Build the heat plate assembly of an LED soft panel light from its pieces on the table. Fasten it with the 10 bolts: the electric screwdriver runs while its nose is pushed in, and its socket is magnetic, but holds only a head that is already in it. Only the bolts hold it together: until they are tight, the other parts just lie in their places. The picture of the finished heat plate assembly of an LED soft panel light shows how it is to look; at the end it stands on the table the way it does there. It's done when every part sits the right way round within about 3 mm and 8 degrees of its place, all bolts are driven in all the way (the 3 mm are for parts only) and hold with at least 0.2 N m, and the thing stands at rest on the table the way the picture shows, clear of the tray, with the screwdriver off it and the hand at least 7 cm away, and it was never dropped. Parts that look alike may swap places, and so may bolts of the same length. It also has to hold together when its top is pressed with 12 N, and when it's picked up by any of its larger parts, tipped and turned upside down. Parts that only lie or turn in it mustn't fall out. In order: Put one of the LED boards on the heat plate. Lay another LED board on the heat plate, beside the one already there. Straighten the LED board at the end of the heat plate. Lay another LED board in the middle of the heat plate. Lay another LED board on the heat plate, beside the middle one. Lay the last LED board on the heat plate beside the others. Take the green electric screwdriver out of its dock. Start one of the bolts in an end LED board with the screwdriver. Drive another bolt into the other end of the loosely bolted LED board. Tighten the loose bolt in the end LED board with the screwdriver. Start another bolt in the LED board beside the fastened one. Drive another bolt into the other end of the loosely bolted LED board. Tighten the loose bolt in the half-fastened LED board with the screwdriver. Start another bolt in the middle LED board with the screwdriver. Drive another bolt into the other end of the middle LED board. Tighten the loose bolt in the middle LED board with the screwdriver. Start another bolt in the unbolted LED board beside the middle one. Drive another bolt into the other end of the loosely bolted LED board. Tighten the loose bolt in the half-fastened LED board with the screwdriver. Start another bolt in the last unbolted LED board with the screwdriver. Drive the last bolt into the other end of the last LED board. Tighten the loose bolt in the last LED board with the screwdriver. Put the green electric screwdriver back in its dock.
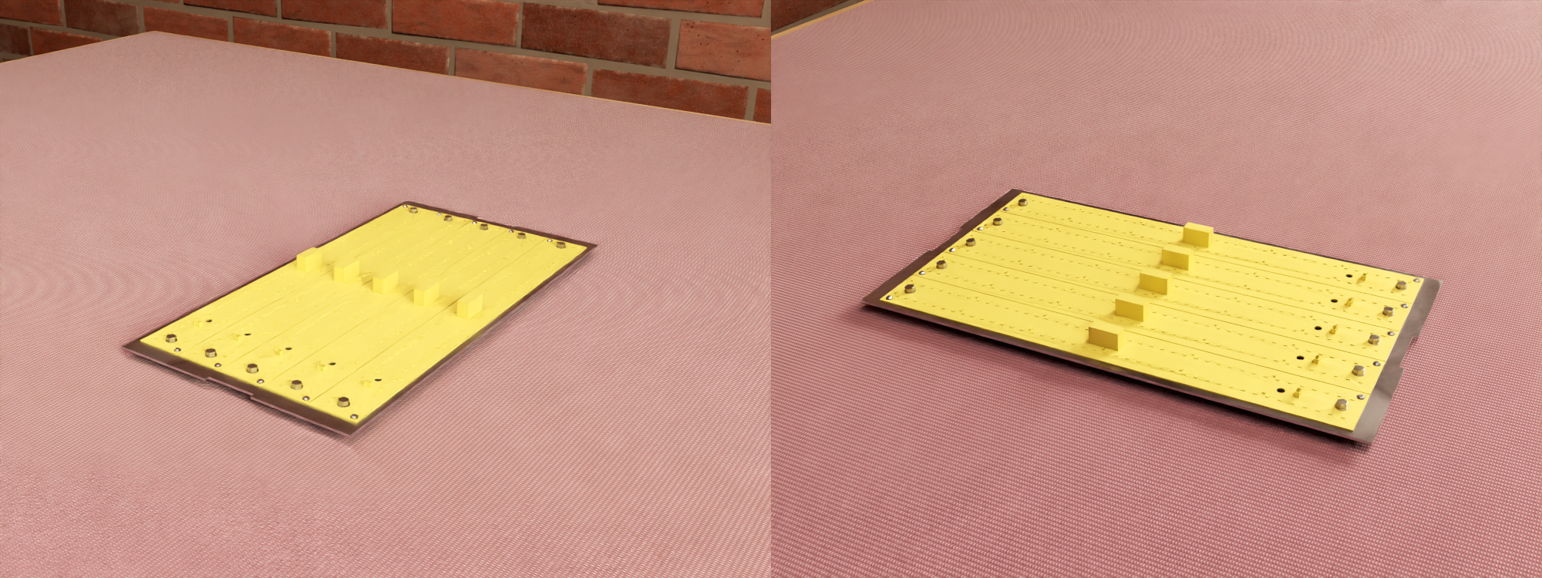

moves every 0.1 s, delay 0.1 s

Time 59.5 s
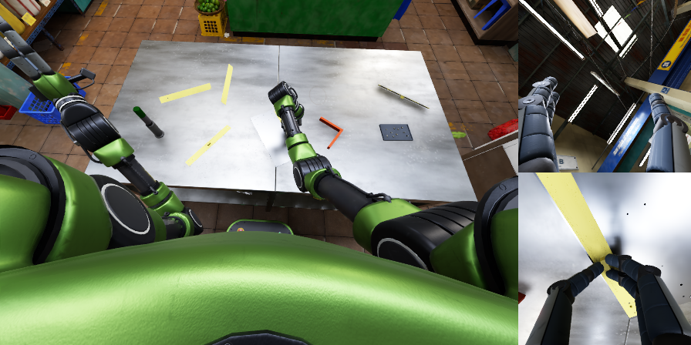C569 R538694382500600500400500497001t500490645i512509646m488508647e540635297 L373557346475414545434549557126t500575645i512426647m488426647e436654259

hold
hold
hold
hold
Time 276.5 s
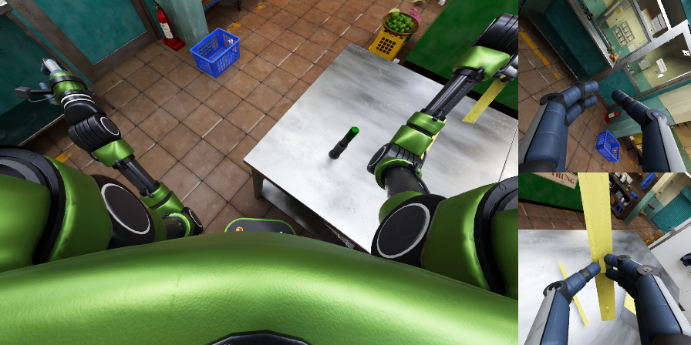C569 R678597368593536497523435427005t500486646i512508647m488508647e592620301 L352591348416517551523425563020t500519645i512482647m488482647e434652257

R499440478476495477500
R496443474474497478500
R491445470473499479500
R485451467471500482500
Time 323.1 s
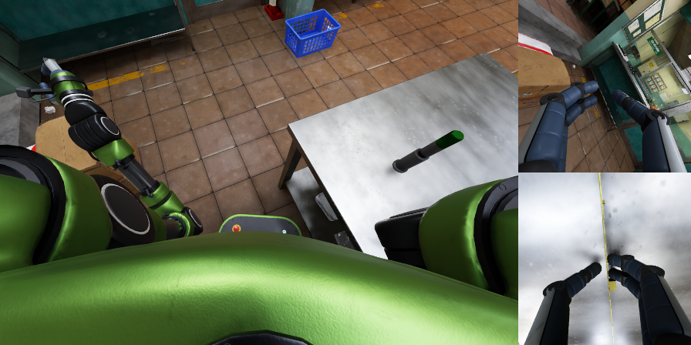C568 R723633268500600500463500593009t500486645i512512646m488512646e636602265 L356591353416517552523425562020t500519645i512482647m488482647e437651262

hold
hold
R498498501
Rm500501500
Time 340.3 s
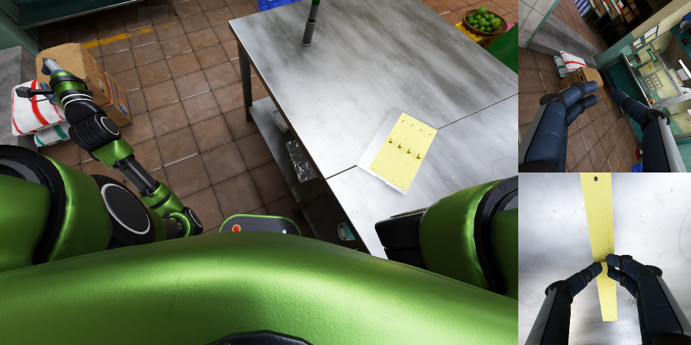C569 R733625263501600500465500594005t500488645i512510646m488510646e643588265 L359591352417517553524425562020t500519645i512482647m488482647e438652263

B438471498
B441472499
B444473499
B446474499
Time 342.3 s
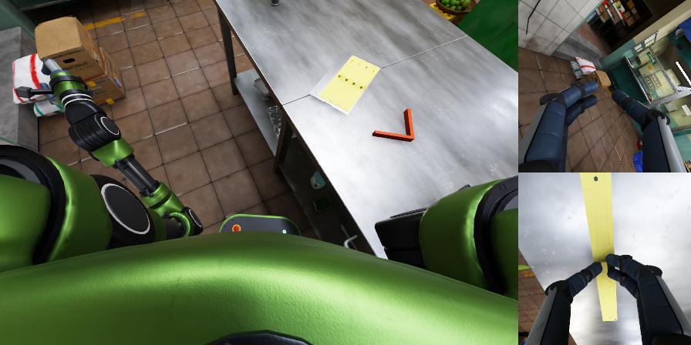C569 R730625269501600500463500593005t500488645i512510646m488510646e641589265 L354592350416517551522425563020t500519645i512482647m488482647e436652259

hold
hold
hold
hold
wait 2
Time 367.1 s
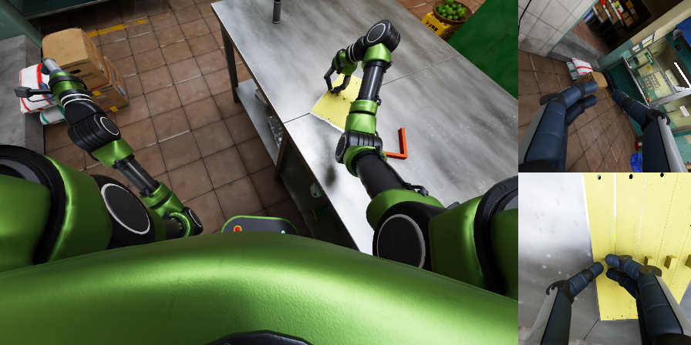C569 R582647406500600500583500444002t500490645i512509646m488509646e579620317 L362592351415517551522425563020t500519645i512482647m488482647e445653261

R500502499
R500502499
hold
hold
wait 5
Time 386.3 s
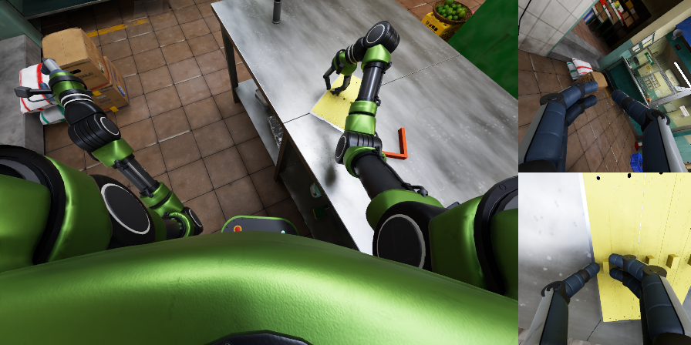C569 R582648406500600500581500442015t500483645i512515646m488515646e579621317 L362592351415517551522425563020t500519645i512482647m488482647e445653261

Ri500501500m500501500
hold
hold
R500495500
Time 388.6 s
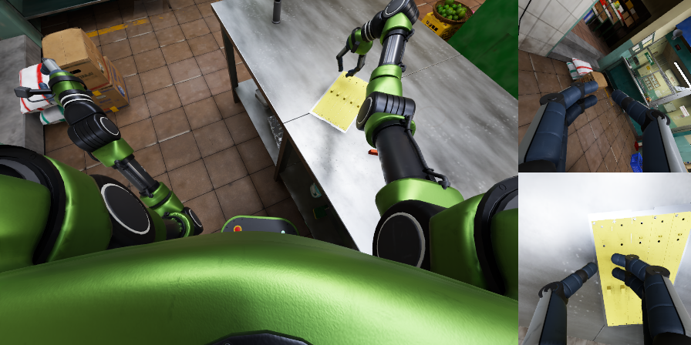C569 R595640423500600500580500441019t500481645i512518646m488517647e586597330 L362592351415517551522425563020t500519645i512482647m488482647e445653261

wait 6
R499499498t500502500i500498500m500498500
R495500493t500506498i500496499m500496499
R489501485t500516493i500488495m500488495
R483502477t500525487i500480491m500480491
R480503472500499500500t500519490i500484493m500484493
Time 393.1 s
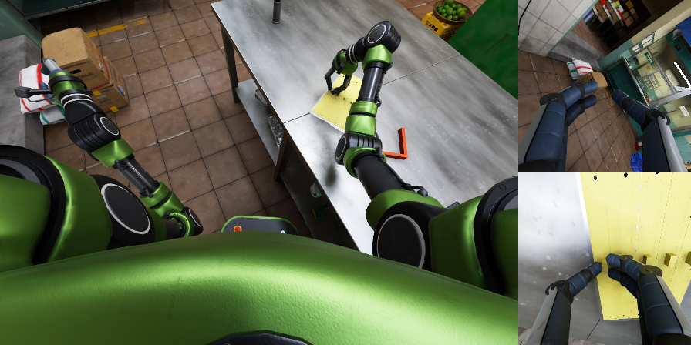C569 R582647406500600500581500441005t500489646i512511647m488511647e579621316 L362592351415517551522425563020t500519645i512482647m488482647e445652261

Rm500495500
Rt500503499i500496499m500497499
Rt500503499i500496499m500497499
Rt500503499i500497499
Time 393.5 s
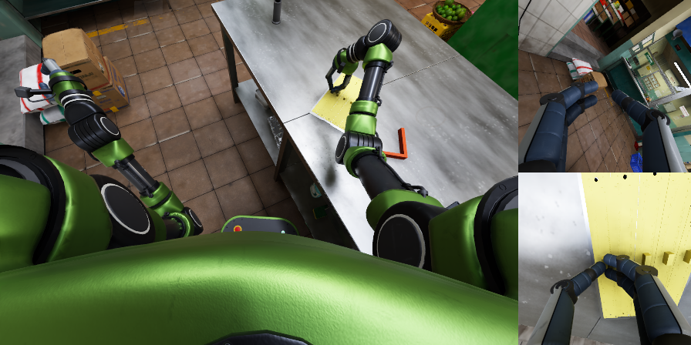C568 R582646406500600500581500441000t500493646i512507647m488506647e579621317 L362592351415517551522425563020t500519645i512482647m488482647e445653261

hold
hold
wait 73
R500500499t500506498i500494498m500495498
R500492500t500515491i500486493m500487493
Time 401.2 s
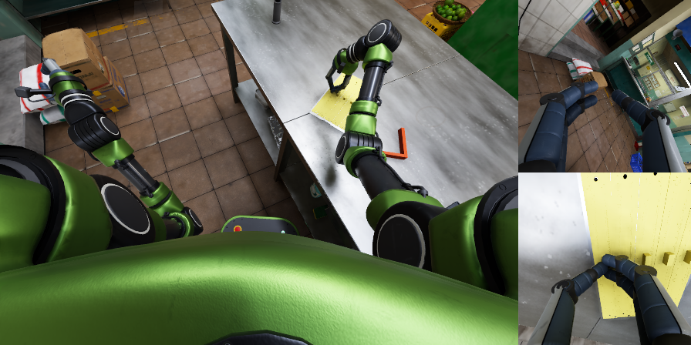C568 R582646406500600500581500441000t500496645i512505647m488505646e579621317 L362592351415517551522425563020t500519645i512482647m488482647e445653261

R502484503t500525483i500478488m500479488
R508480509t500528479i500475485m500476485
R514483515500500500500t500524482i500477486m500482489
R518490520t500506495i500489493m500498498
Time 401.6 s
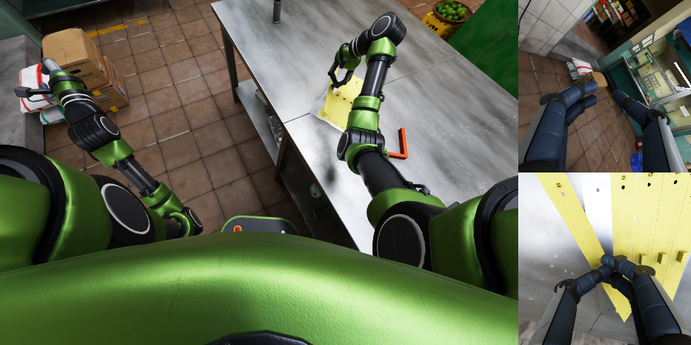C569 R584642408500600500581500441000t500506638i512499644m488495641e579618318 L362592351415517551522425563020t500519645i512482647m488482647e444653261

R520495524t500486505i500511502m500514505
R520498527t500476507i500519503m500522506
R520499527i500517503
R517498523
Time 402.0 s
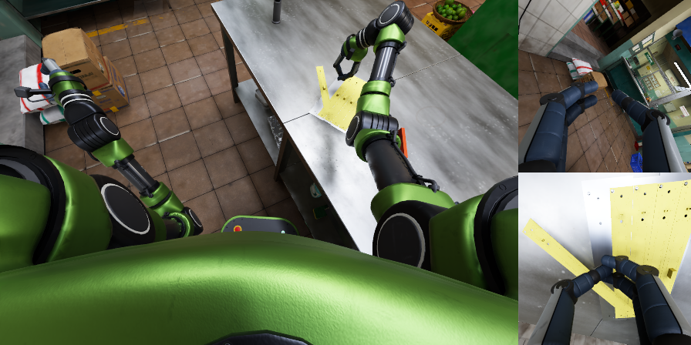C569 R590641416500600499581500441000t500498640i512508645m488499641e583608325 L362592351415517551522425563020t500519645i512482647m488482647e444653261

R514498517
R508498509
R504499503500501499500
R501499500
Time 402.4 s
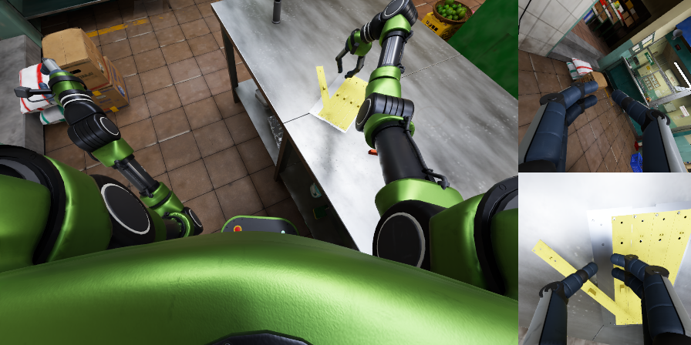C569 R594641422500600499581500441018t500482645i512517646m488517647e586597330 L362592351415517551522425563020t500519645i512482647m488482647e444653261

hold
hold
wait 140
L500499499
R499494499e500493501 L500494499e500494501
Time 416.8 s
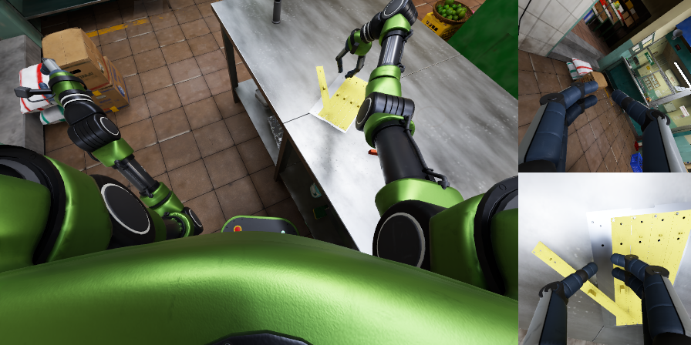C569 R594640422500600499581499441018t500482645i512517646m488517647e586597330 L362592351415517551522425563020t500519645i512482647m488482647e445653261

R499485499e500484501 L500485499e500486501
R500475499e500474501 L500475499e500476500
R500468498e501467501 L500469498e500469500
R500465498e501464500 L500466498e500465500
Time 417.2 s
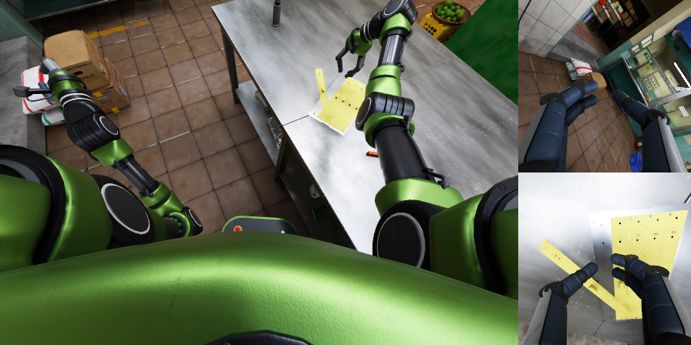C569 R595640418500600499579499439018t500482645i512517646m488517647e584597325 L361592352417517552524425562020t500519645i512482647m488482647e441653260

R500466498e500464500 L500467499e501465499
R500472499e500468500 L500471499e501468499
R500480499e500475500 L500480499e502475498
hold
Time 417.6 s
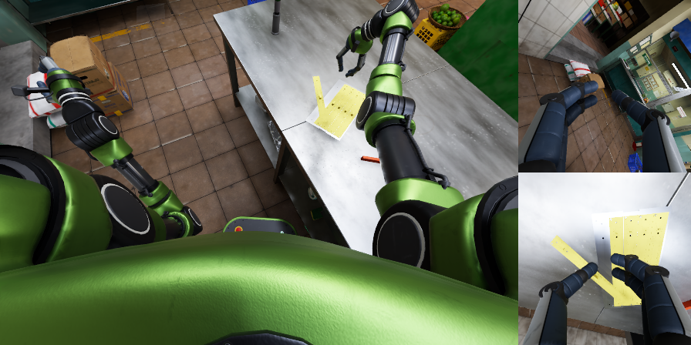C568 R595641423500600499579499439018t500482645i512517646m488517647e584600331 L361593358417517553524425562020t500519645i512482647m488482647e440656266

hold
hold
hold
hold
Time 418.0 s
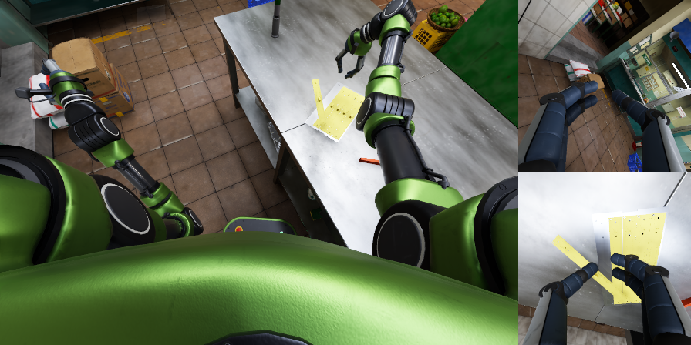C569 R589642418500600499579499439018t500482645i512517646m488517647e578599325 L355594351417517552524425562020t500519645i512482647m488482647e436654259

hold
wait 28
R503494495502501499500 L500506500497501498500
R508486489505503497500 L500516502494503495500
R515474480508506495500 L499529504489506491500
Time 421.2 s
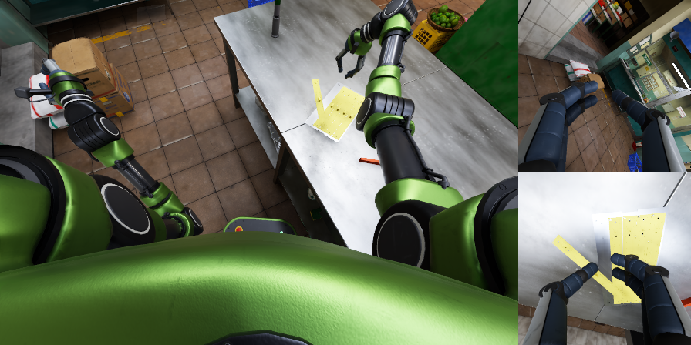C569 R589642418501600499579499439018t500482645i512517646m488517647e578599325 L355594351417518552523426563020t500519645i512482647m488482647e436654259

R520464472511508493500 L498540506485509488500
R525456466513510491500 L497548508481510486500
R526453462514511490500 L498554509479511484500
R526452461515512489500 L497557510477512483500
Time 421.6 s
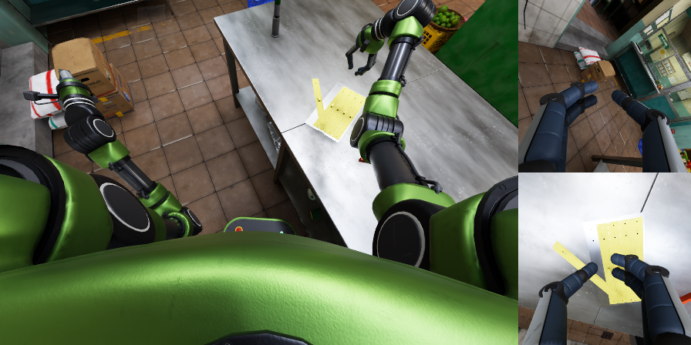C569 R595631410508599511574501433018t500481645i512517646m488517647e579612317 L355607354425536555521434572020t500519645i512482647m488482647e434654260

R525452460515512489500 L498557510477513482500
R525453460515512488500 L497558509477513482500
R527454460516513488500 L497560509477512482500
R528456460516513488500 L497560509477512483500
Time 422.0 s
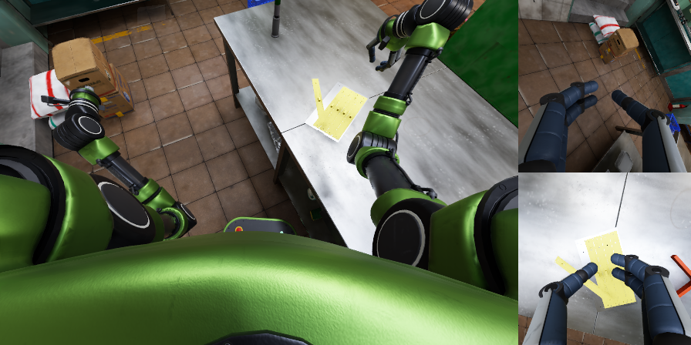C569 R604615398524593527564506424018t500481645i512517646m488517647e580622310 L354627358443564551520451585020t500519645i512482647m488482647e429653264

R530458459517513487500 L497559510477512483500
R531462457518514487500 L497558511477512483500
R532466456518514486500 L496558512477512482500
R533471453519515486500 L496558512477512482500
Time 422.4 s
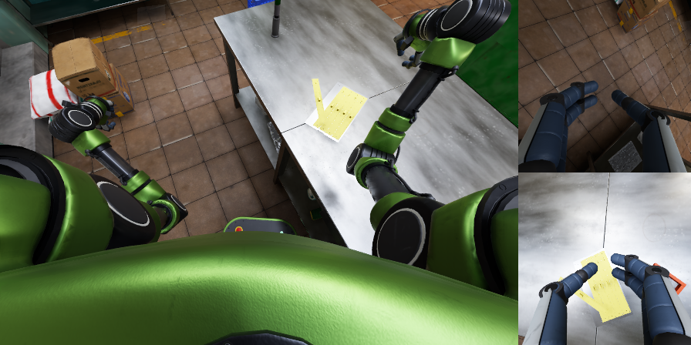C569 R615600384542582540553514416018t500481645i512517646m488517647e581628303 L354649361464586537525471592020t500519645i512482647m488482647e421650271

R534474451520516485500 L497558511478512483500
R536478449521517485500 L497553509480510485500
R537482449521517484500 L497546508483509487500
R538488449522517484500 L498537507486508489500
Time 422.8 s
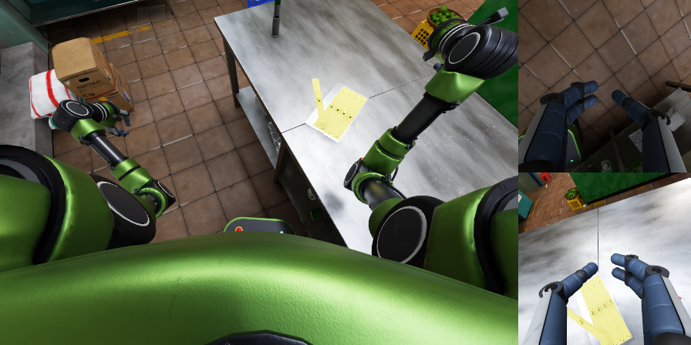C569 R627591368562563547541526413018t500481645i512517646m488517647e581637291 L353669365486598516534490594020t500519645i512482647m488482647e412644281

R539494448522517484500 L498530507488507491500
R539500447522517484500 L499520505492504494500
R537504447522517484500 L499510502496502497500
R534507450521516484500
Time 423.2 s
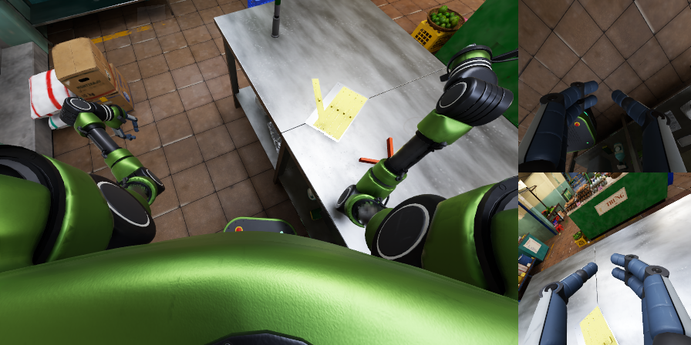C569 R639587353578541547531540414018t500481645i512517646m488517647e575647273 L352680367498600502540499591020t500519645i512482647m488482647e405638289

R531507456519514486500
R527506464515512488500 L501499499500500500500
R523506472513510491500
R516506481508507493500
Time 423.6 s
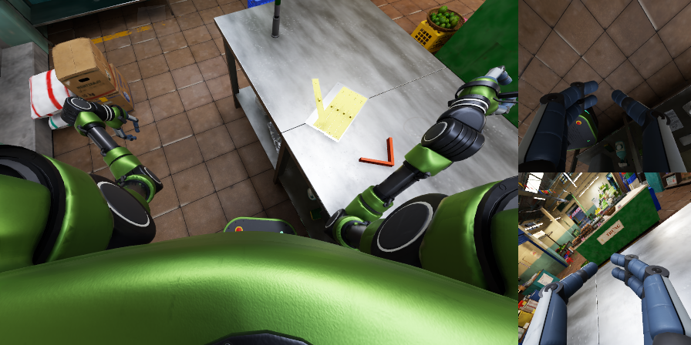C569 R650588337591516539525555420018t500481645i512517646m488517647e565653256 L352682367500600500541500591020t500519645i512482647m488482647e405637290

R509504489505504496500
hold
hold
hold
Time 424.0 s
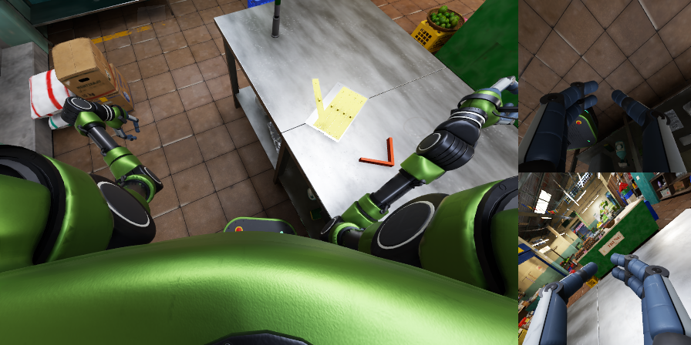C569 R655590331594505533523561424018t500481645i512517646m488517647e562654252 L352682367500600500541500591020t500519645i512482647m488482647e405637289

hold
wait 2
R500496499e501496501 L500495499
R500488499e501488501 L500488500e499488501
R500479499e500479501 L500478500e499478501
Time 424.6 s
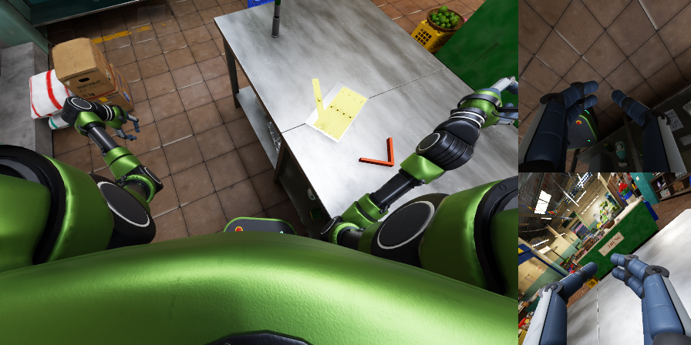C569 R655590331594505533523561424018t500481645i512517646m488517647e562654252 L352682367500600500541500591020t500519645i512482647m488482647e405637289

R501471499e500470500 L500470499e500470501
R501466498e500465500 L501465499e500464500
R501463498e500461500 L501462499e500461500
R501463499e499460499 L501462499e500459500
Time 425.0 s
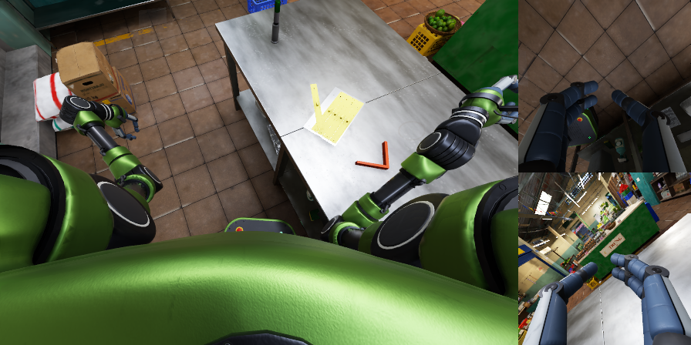C569 R656587331595505532523561424018t500481645i512517646m488517647e563652254 L354679369500600500542500591020t500519645i512482647m488482647e405635291

R501466499e497460498 L500466499e501460500
R501472499e496464496 L500472499e501464499
R501481499e495472495 L501481499e501472499
L501490499
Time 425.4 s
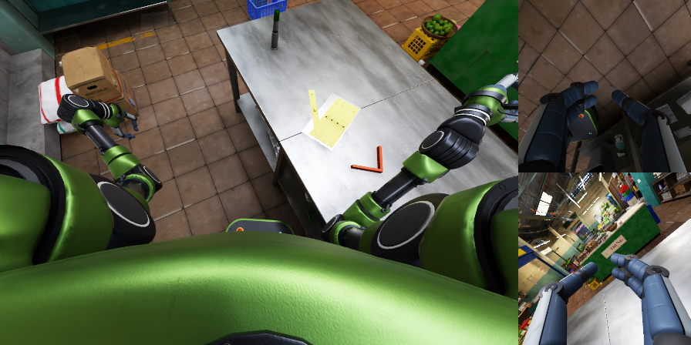C568 R660583332594505533523561424018t500481645i512517646m488517647e568651254 L357675368500600500541500591020t500519645i512482647m488482647e409633291

hold
hold
hold
hold
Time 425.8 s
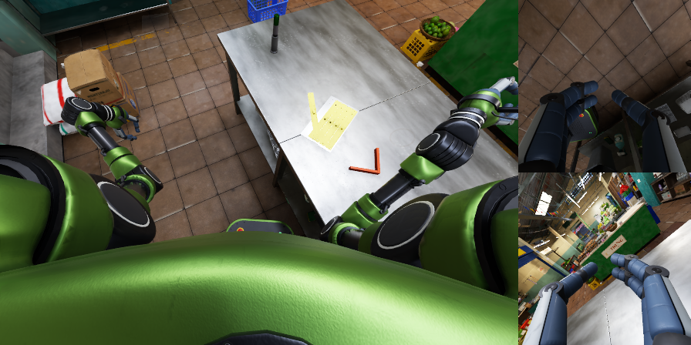C569 R658587332594505533523561424018t500481645i512517646m488517647e566652253 L355680367500600500541500591020t500519645i512482647m488482647e408635290

hold
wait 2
B500500498
B501500491
B501500482
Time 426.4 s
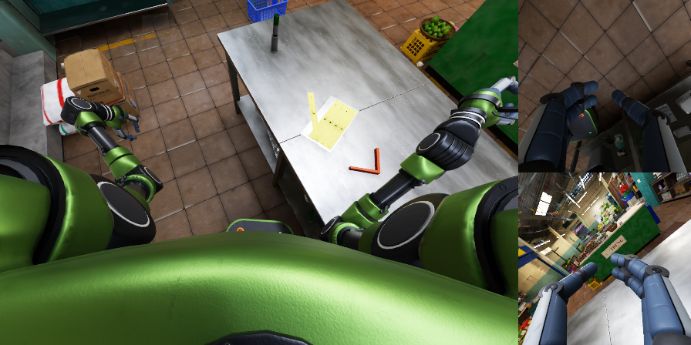C569 R658587332594505533523561424018t500481645i512517646m488517647e566652253 L355679367500600500541500591020t500519645i512482647m488482647e408635290

B502500473
B503500465
B503500457
B504500449
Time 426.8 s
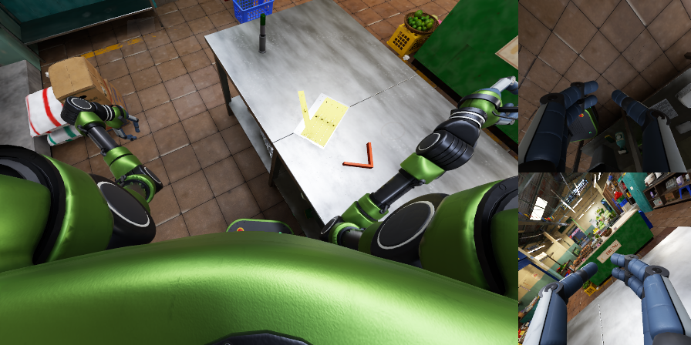C569 R657588330595505532522561424018t500481645i512517646m488517647e563653252 L354680369500600500542500591020t500519645i512482647m488482647e406635291

B504500442
B505500436
B505500430
B506499425
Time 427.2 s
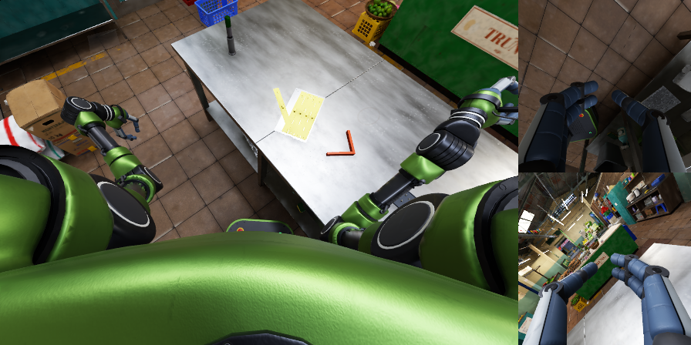C569 R658589329595505530521561423018t500481645i512517646m488517647e564654253 L357681373500600500544500590020t500519645i512482647m488482647e407636294

B506499421
B506500418
B506500416
B506499416
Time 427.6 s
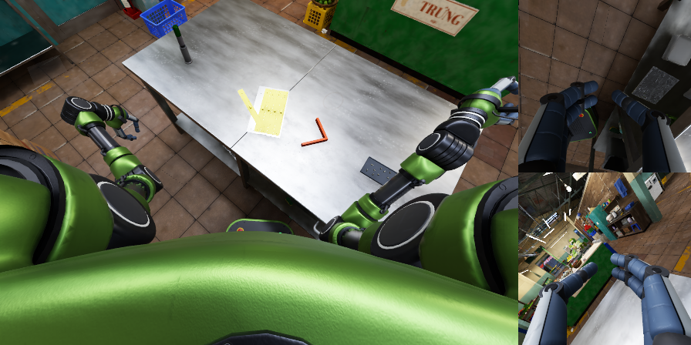C569 R661586328595505530520561423018t500481645i512517646m488517647e565651252 L359678374500600500544500590020t500519645i512482647m488482647e409633294

B506499416
B506500417
B506500419
B506500422
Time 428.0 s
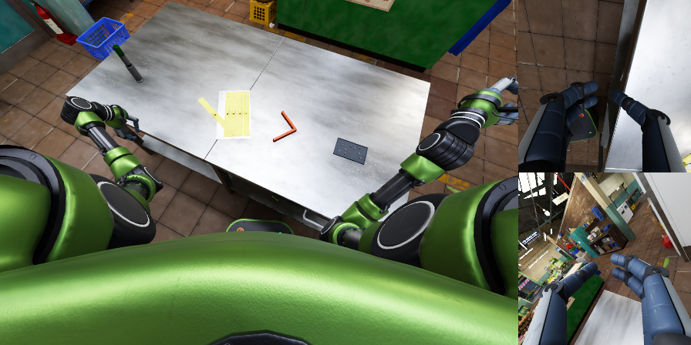C569 R663590328595505530521561423018t500481645i512517646m488517647e567655252 L361682374500600500544500590020t500519645i512482647m488482647e411637295

B505500425
B505500430
B505500436
B504500443
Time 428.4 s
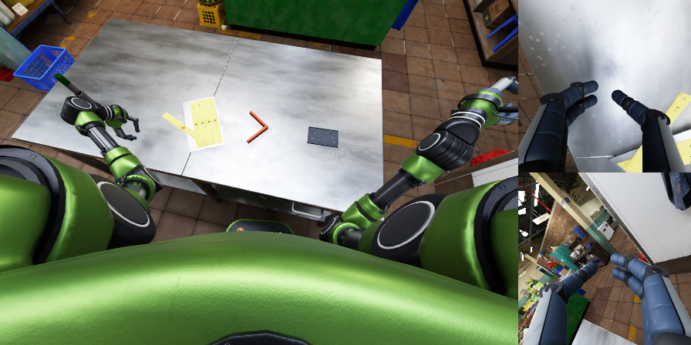C569 R660587328595505531522561424018t500481645i512517646m488517647e565652251 L357679370500600500543500590020t500519645i512482647m488482647e408634291

B504499450
B503499457
B503500465
B502501474
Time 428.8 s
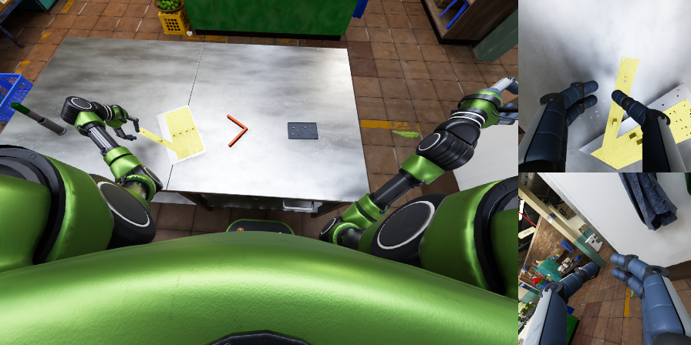C569 R659587330595505532522561424018t500481645i512517646m488517647e566652252 L357680369500600500542500591020t500519645i512482647m488482647e409635291

B501500484
B500500492
hold
hold
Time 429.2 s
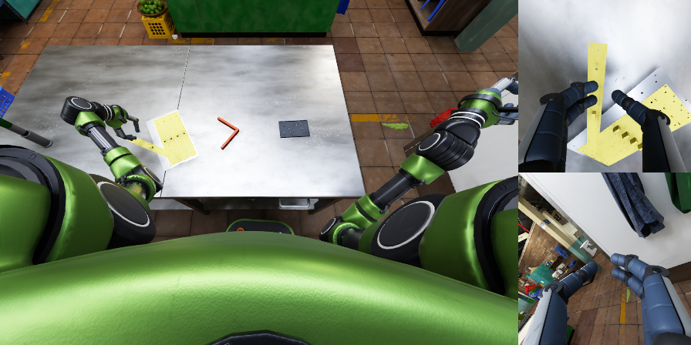C570 R655589329595505531522561424018t500481645i512517646m488517647e561654251 L353682370500600500543500590020t500519645i512482647m488482647e404637291

hold
hold
hold
hold
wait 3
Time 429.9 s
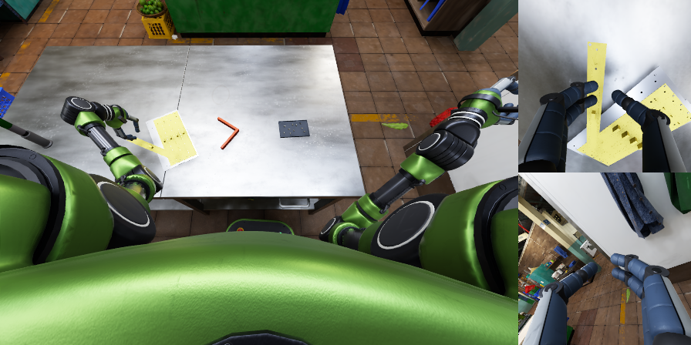C570 R655589329595505531522561424018t500481645i512517646m488517647e561654252 L353681370500600500543500590020t500519645i512482647m488482647e404637291

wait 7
L497499495500499500500
L492498490
L487498485500498500500
L485498482500497500500
L486498483
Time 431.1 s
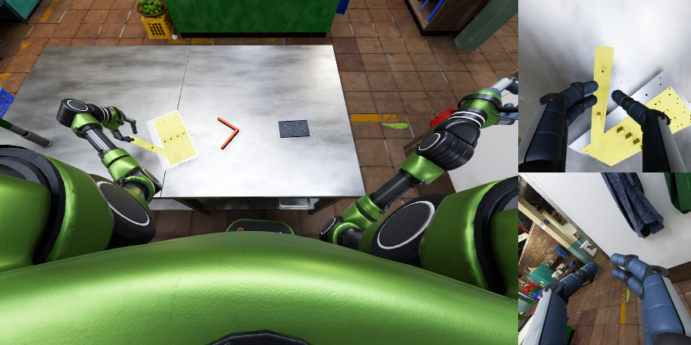C570 R655589329595505531522561424018t500481645i512517646m488517647e561654252 L350681367500600500541500591020t500519645i512482647m488482647e403637290

L489498485501498500500
L493498490
L497499494500499500500
hold
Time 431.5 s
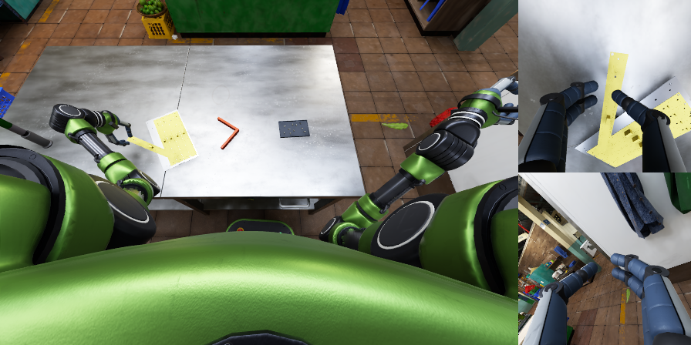C570 R655589329595505531522561424018t500481645i512517646m488517647e561654252 L346681363500600501539499592020t500519645i512482647m488482647e402637288

hold
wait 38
L502499499t500497500i500503500m500503500
L510500497t500493498i500506498m500506498
L520501495500501499500t500484493i500513495m500513495
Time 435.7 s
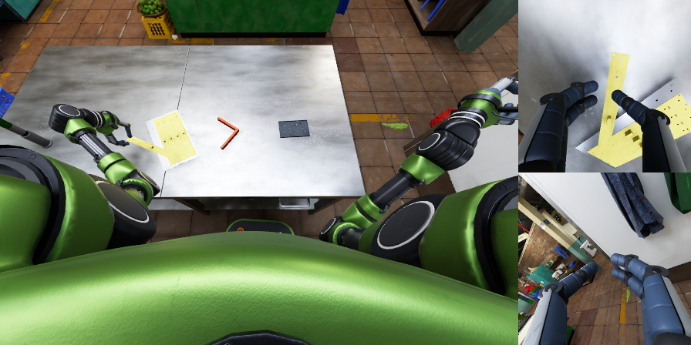C570 R655589329595505531522561424018t500481645i512517646m488517647e561654252 L346681362500600500539500592018t500518645i512483647m488483647e402637288

L529502493t500478488i500518492m500518492
L534503493500502498500t500505503i500497502m500496502
L536504493500502498500m500491504
L536505492500502497500t500512506i500491504
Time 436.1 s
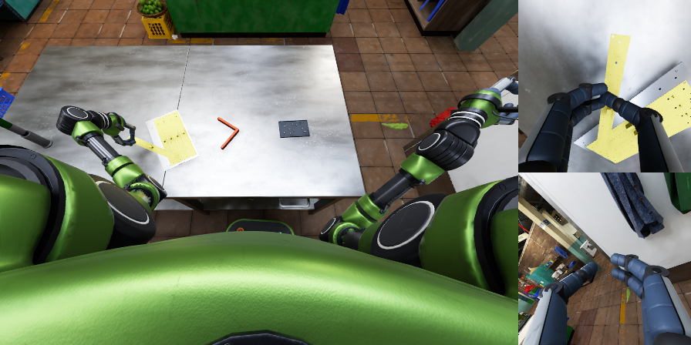C570 R655589329595505531522561424018t500481645i512517646m488517647e561654252 L354682361501600500540500592000t500504640i512494643m488494643e407641285

L534507492
L530510493499502498500
L520513496499501498500
L511515498
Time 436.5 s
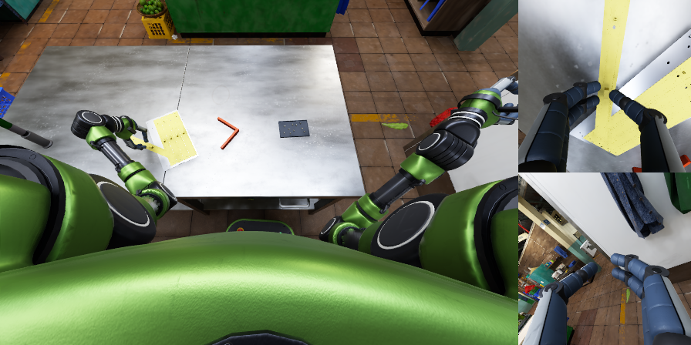C570 R655589329595505531522561424018t500481645i512517646m488517647e561654252 L366684358503600500542499591013t500515646i512486647m488486646e414646280

L504511499500501499500
L501506499
hold
hold
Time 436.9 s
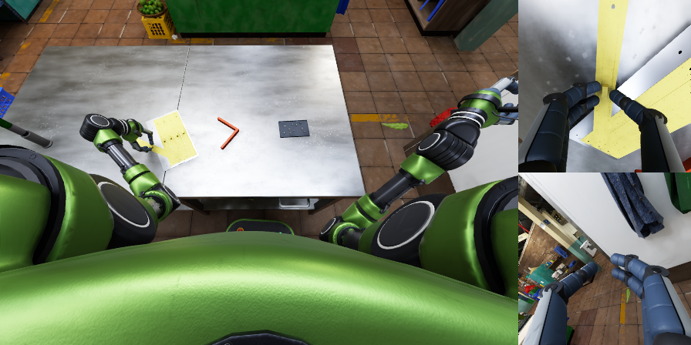C570 R655589329595505531522561424018t500481645i512517646m488517647e561654252 L369688358505600499543499590013t500516646i512486647m488486646e416647279

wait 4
L500500500
L500501500
hold
L500501499
